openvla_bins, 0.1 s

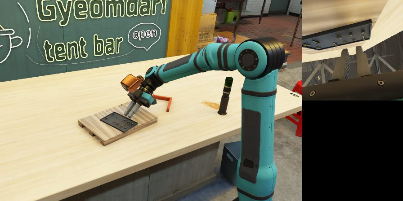R -102 62 1251, -55 78 -29, 77 35 -53, 14. Base. Camera 725, 7 -88 -47

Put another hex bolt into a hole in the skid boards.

128 128 128 128 128 128 32 128 128 128
